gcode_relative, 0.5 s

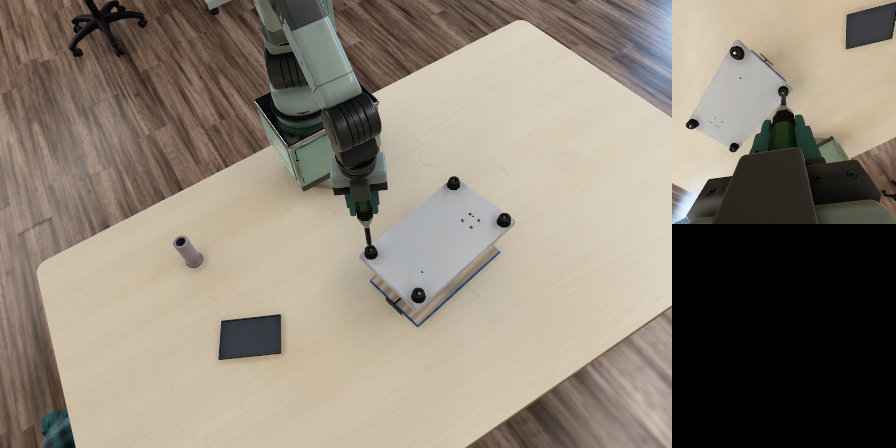R 399 -94 323, 0 0 -100, -47 -88 0, 31. Camera 894 -322 1084, -53 18 -83, 49 86 -13

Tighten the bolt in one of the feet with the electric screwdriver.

G91 G1 X0.0 Y1.8 Z-8.4 A0.0 B0.0 C0.0 S0.0
